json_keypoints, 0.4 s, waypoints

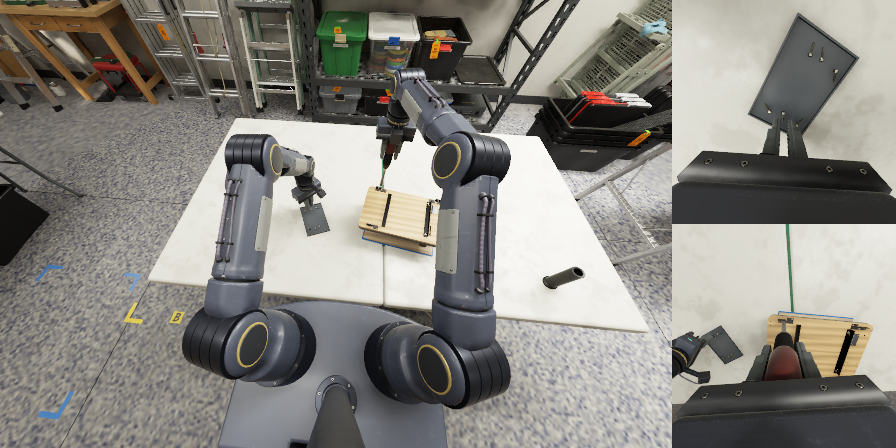R 651 -114 278, -1 1 -100, -1 -100 -1, 35. L 593 173 36, 0 0 -100, -73 68 0, 9. Base. Camera 43 7 798, 52 5 -85, 10 -100 0
{"right": {"points": [651.8, -114.5, 397.7, 651.1, -86.4, 277.9, 650.8, -141.0, 277.5]}, "left": {"points": [593.4, 173.3, 156.2, 582.5, 183.0, 36.2, 603.9, 163.1, 36.2]}, "base": [0.0, 0.0, 0.000]}

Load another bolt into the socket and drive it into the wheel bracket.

{"right": {"points": [647.6, -115.8, 394.1, 646.6, -104.0, 274.3, 646.5, -124.3, 274.0]}, "left": {"points": [593.2, 175.4, 142.6, 582.2, 185.2, 22.6, 603.9, 165.0, 22.6]}, "base": [0.0, 0.5, 0.000]}
